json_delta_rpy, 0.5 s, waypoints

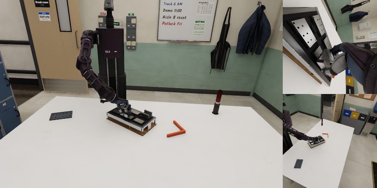R 526 66 97, 37 36 -86, -67 74 2, 47, tips 13 10 105, 20 70 105, 5 70 105, -9 36 47, -18 35 43. Base. Camera 1510 -32 671, -90 18 -41, 19 98 2

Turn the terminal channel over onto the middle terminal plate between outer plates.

{"arm": {"position": {"x": -0.1, "y": 0.4, "z": -8.8}, "rotation": {"roll": 0.1, "pitch": -1.3, "yaw": 0.5}, "grip": 0.39, "thumb": {"thumb_x": 1.4, "thumb_y": 27.0, "thumb_z": -6.0}, "index": {"index_x": -1.3, "index_y": -14.3, "index_z": -1.9}, "middle": {"middle_x": 0.3, "middle_y": -13.7, "middle_z": -3.0}, "ring": {"ring_x": 0.3, "ring_y": -0.1, "ring_z": 0.0}, "little": {"little_x": 0.3, "little_y": 0.0, "little_z": 0.1}}, "base": {"forward": -0.2, "left": -0.1, "turn_left": 0.0}}
